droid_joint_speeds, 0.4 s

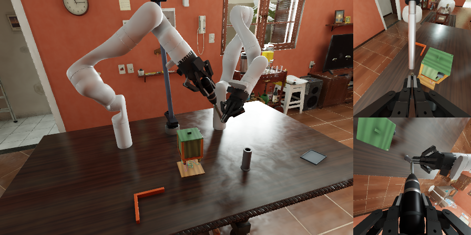R joints -8 58 -120 69 66 89 121, 500 34 452, 14 58 -80, -37 78 50, 36. L joints -37 13 -35 126 -68 45 121, 448 147 282, 33 -72 -61, -90 -43 1, 2. Camera 1140 -254 665, -87 22 -43, 27 96 -5

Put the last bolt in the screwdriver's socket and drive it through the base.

[0.00, 0.00, 0.00, 0.00, 0.00, 0.00, 0.00, 1.00, 0.02, -0.04, 0.00, -0.04, 0.04, 0.03, -0.10, 0.99]
